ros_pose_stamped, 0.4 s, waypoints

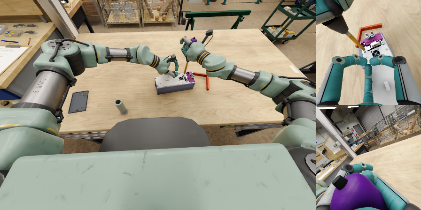R 653 -155 232, 86 50 -2, 22 -40 -89, 12, tips 0 3 135, -14 -8 57, 19 -12 85. L 564 -139 103, 12 -80 -59, -98 -19 7, 7, tips 0 12 132, 10 -6 132, -10 -6 133. Base. Camera 92 -5 555, 49 -2 -87, -5 -100 0
right_pose: {position: {x: 0.6532, y: -0.1547, z: 0.2323}, orientation: {x: -0.685, y: 0.200, z: -0.483, w: 0.508}}
right_gripper: {position: 0.0119}
right_thumb: {thumb_x: 0.0000, thumb_y: 0.0034, thumb_z: 0.1353}
right_index: {index_x: -0.0139, index_y: -0.0084, index_z: 0.0572}
right_middle: {middle_x: 0.0187, middle_y: -0.0122, middle_z: 0.0855}
left_pose: {position: {x: 0.5638, y: -0.1386, z: 0.1030}, orientation: {x: 0.699, y: -0.553, z: 0.330, w: 0.312}}
left_gripper: {position: 0.0074}
left_thumb: {thumb_x: 0.0000, thumb_y: 0.0117, thumb_z: 0.1323}
left_index: {index_x: 0.0099, index_y: -0.0058, index_z: 0.1324}
left_middle: {middle_x: -0.0101, middle_y: -0.0062, middle_z: 0.1329}
base: {forward: 0.0000, left: 0.0000, turn_left: 0.000}

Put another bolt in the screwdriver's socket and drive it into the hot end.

right_pose: {position: {x: 0.6516, y: -0.1567, z: 0.2524}, orientation: {x: -0.681, y: 0.200, z: -0.486, w: 0.511}}
right_gripper: {position: 0.0000}
right_thumb: {thumb_x: 0.0000, thumb_y: 0.0058, thumb_z: 0.1340}
right_index: {index_x: 0.0131, index_y: 0.0117, index_z: 0.0212}
right_middle: {middle_x: -0.0226, middle_y: 0.0020, middle_z: 0.0211}
left_pose: {position: {x: 0.5645, y: -0.1387, z: 0.1025}, orientation: {x: 0.699, y: -0.553, z: 0.330, w: 0.312}}
left_gripper: {position: 0.0073}
left_thumb: {thumb_x: 0.0000, thumb_y: 0.0111, thumb_z: 0.1330}
left_index: {index_x: 0.0109, index_y: -0.0063, index_z: 0.1326}
left_middle: {middle_x: -0.0099, middle_y: -0.0062, middle_z: 0.1328}
base: {forward: 0.0001, left: -0.0001, turn_left: 0.000}
